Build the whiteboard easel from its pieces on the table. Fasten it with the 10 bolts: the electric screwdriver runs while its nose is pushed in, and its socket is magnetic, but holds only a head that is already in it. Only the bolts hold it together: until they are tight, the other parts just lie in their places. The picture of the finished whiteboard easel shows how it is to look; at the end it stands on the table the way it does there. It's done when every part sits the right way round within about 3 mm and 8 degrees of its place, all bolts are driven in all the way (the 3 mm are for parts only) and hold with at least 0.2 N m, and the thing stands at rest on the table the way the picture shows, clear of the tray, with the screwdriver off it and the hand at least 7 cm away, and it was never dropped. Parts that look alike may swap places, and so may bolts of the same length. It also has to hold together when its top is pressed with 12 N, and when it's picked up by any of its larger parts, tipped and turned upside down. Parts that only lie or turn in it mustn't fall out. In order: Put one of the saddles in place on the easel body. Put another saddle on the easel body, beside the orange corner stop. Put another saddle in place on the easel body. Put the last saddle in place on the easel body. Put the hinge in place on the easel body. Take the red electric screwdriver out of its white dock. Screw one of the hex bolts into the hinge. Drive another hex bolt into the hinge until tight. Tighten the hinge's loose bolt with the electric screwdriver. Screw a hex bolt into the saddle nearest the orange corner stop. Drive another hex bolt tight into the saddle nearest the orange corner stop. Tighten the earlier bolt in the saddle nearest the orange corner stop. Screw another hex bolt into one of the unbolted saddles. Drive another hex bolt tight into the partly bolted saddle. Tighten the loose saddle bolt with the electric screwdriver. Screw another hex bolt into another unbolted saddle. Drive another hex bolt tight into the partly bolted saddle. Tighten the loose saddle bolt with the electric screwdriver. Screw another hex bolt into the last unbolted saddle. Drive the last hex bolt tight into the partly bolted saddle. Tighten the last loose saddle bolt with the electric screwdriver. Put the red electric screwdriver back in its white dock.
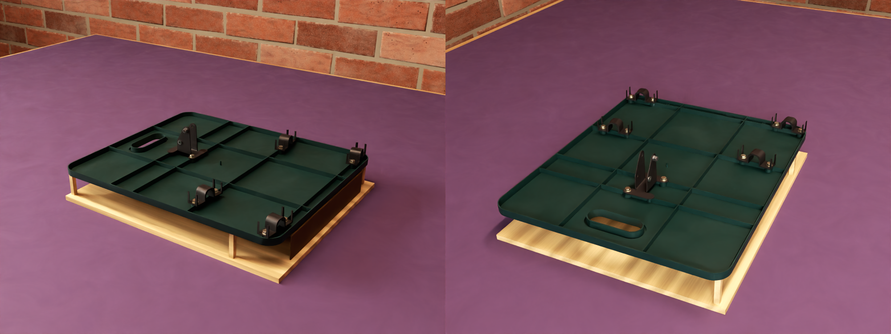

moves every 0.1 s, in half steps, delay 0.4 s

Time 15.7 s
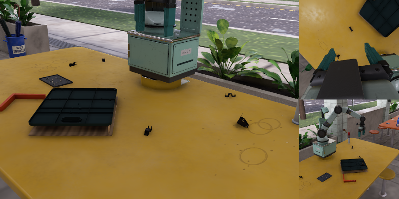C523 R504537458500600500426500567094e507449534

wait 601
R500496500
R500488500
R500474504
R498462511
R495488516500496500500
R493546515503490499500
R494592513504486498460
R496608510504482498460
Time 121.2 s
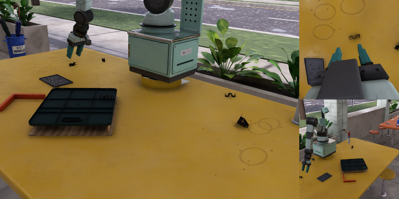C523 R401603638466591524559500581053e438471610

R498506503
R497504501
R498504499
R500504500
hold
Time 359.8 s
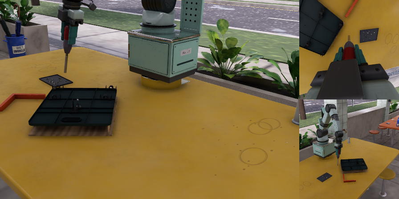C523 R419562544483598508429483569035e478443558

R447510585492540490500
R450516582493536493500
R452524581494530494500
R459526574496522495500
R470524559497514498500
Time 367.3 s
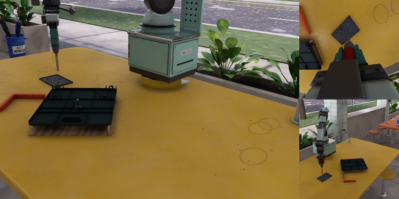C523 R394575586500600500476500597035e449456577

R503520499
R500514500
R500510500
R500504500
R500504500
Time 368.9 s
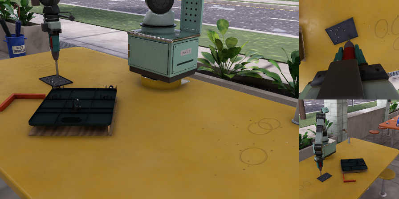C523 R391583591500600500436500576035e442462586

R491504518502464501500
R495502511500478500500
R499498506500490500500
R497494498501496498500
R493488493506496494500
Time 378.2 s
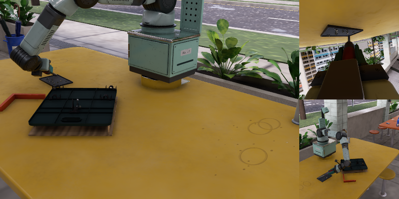C523 R387601568501548588400501501035e441513529

R501500503
R501500503
R501500503500496493500
R501500503498488480500
R501500503499484471500
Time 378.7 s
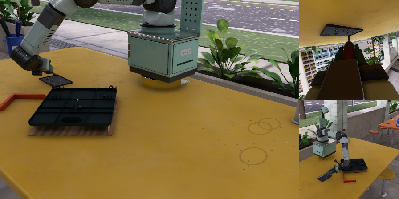C523 R387601569501548588400501501035e441513530

R499500502499482467500
R499500502499482467500
R499500502499482467500
R501500503499482467500
R501500503499482467500
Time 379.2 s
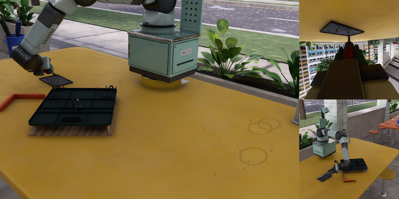C523 R387601569501548588402519491035e440512531

hold
R499500502499504506500
R500500500499516525500
R500500500499518532500
R501500498501518533500
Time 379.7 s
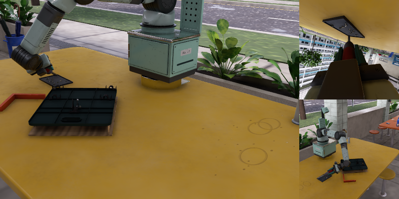C523 R387601569501548588413544477035e438511533

R501500498501518533500
R500500500499518532500
R500500500499518532500
R500500500499518532500
R501500498499518532500
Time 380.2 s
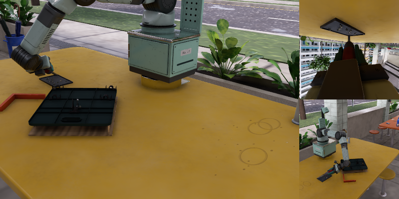C523 R388601569502548588402518492035e440512531

R500500500499518532500
R500500500499518532500
R500500500499518532500
R501500498499518532500
R500500500501518533500
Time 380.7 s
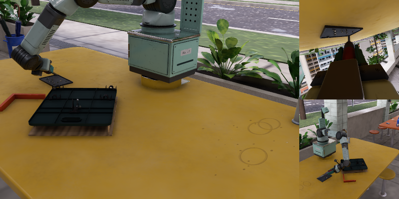C523 R388601569501548588401488508035e442513529

R500500500499518532500
R500502500500510519500
R499506497505498496500
R500508496508490479500
R499508497508486472500
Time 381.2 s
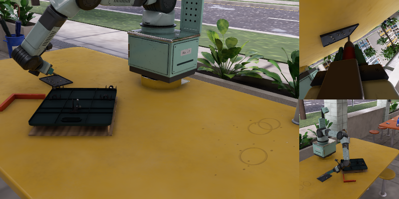C523 R387601570501548588412458524035e444515526

R499508497508486472500
R499510497508488472500
R499508497505488473500
R500504500503488472500
R500500500499492478500
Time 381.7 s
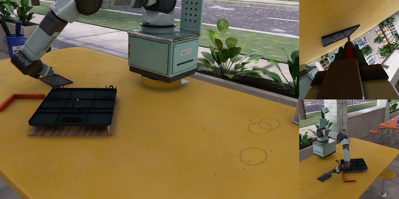C523 R387603569501542591405471514035e443520527

R499498497
R500496493
R499494486
R499492483
R499490483498498499500
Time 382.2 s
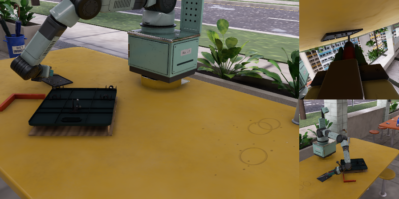C523 R387604568502539592401491506035e442522528

R501490484496498500500
R501490484
R499494486497502501500
R498496487
R500498493500500500500
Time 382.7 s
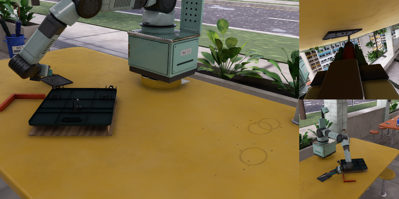C523 R387602564501541591401491505035e442522527

hold
hold
hold
hold
Re492494509
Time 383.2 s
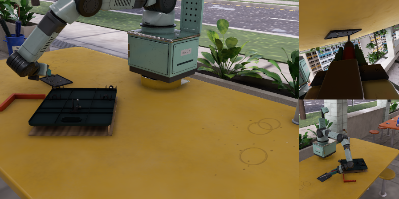C523 R387601561501542591401491506035e443520527

hold
hold
hold
hold
hold
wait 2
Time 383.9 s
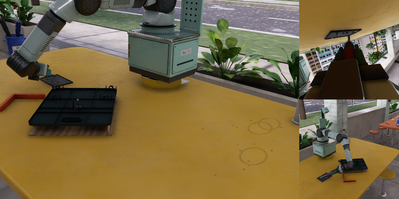C523 R387601561501543590401491506035e442519528

hold
hold
hold
hold
hold
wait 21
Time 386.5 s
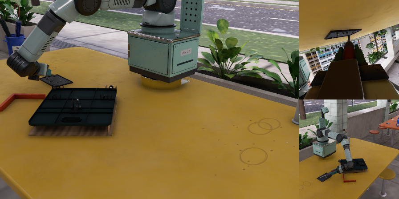C523 R387601561501543590401491506035e442520528

hold
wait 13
R501494498
R503488492
R506478483
R513466475499500502500
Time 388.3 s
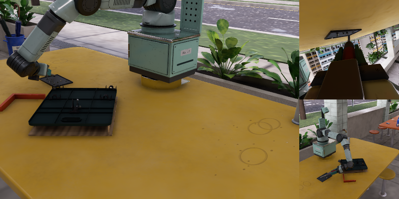C523 R387601561501543590401491506035e442520528

R521450462495496504500
R533436447491494506500
R544426436485492509500
R552426435479490511500
R556434436475488510500
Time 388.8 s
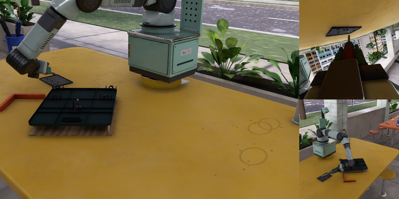C523 R389595557501543590401490505035e445512525

R558444432472488511500
R557452434472490511500
R555454433470490510500
R552458435470490507500
R546464437470492503500
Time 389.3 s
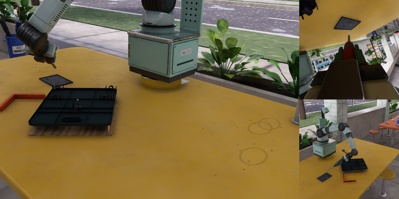C523 R402577540487559580402481498035e462483522

R543468437468492502500
R541474441468492499500
R540478443469492497500
R536478442470492495500
R534482441469492493500
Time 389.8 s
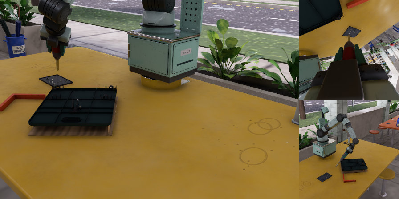C523 R416567523476578559404474496035e476464528

R529486442469494490500
R524488442471494487500
R521490440471494482500
R518494441474496481500
R517500438475496480500
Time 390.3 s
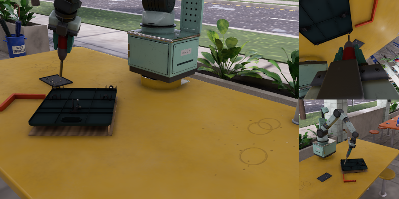C523 R426562507477592531403477496035e480454536

R518506433481496481500
R520512430484496483500
R521514435490496489500
R518512448494498494500
R515510457498500496500
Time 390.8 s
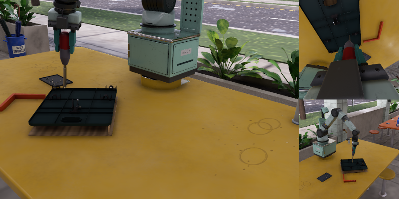C523 R432561491492599507400492496035e474455540

R511508471
R507508481
R501510491
R499510497
R500506500
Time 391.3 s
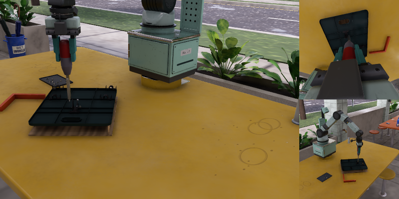C523 R436564476500600500400500494035e471461534

R500504500
hold
R498502499
hold
R500498500
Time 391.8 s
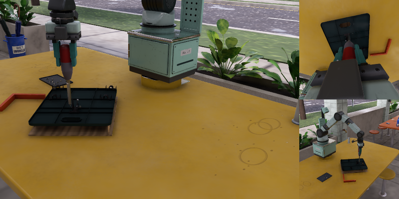C523 R437566474500600500400500494035e471462532

hold
hold
hold
hold
hold
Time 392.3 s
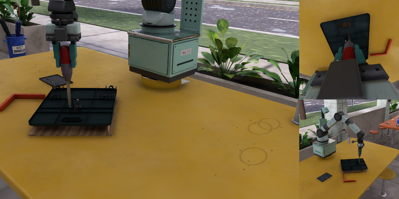C523 R437567474500600500400500494035e471462532

hold
hold
hold
hold
hold
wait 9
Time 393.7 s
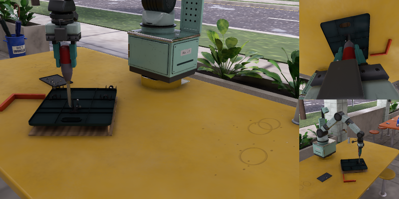C523 R437567474500600500400500494035e471462532

hold
hold
hold
hold
hold
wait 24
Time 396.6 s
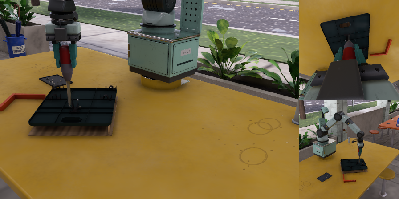C523 R437567474500600500400500494035e471462532

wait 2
R498504499
R498510499
R498514499
R500512500
R500508500
R500504500
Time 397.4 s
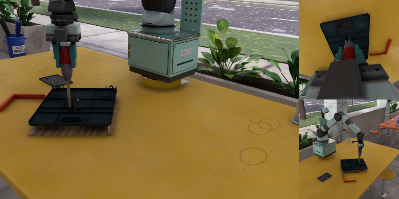C523 R436568474500600500400500494035e470463532

hold
hold
hold
hold
hold
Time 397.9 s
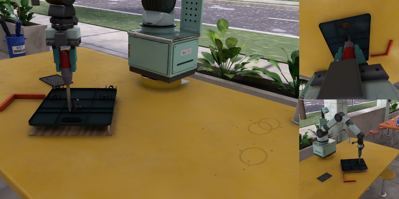C523 R436571474500600500400500494035e470464531

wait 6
R501498498
R501500498
hold
R500502500
R500502500
R500502500
R500500500
R500500500
hold
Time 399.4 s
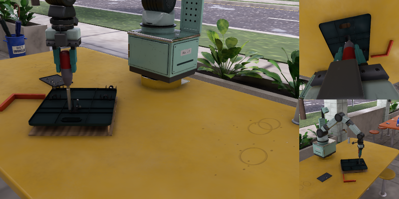C523 R437571474500600500400500494035e470465531

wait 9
R500500500
R500502500
R500502500
R502500501
R503500502
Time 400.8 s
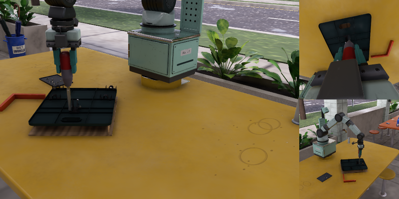C523 R437572474500600500400500494035e470465530

hold
R499500502
R497500501
R497500498
R498500496
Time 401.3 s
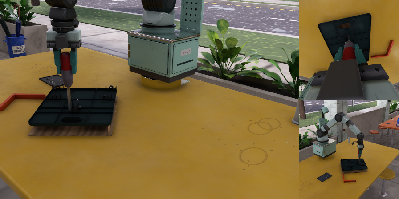C523 R437572474499600500400499494035e470465530

R502500497
hold
R503500499
R500502500
hold
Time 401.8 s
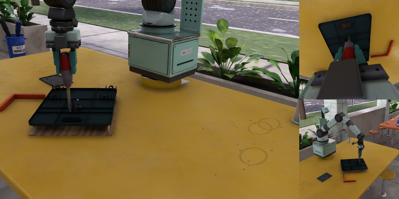C523 R436572474500600501400500495035e470465530

R500502500
hold
hold
Re491500506
hold
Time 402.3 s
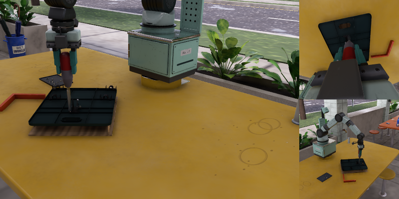C523 R437572474500600501400500494035e470465530

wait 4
R500504500
R500506500
R500508500
hold
R500506500
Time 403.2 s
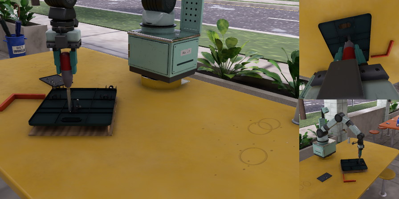C523 R437572474500600501400500494035e469465531

hold
R500508500
hold
hold
hold
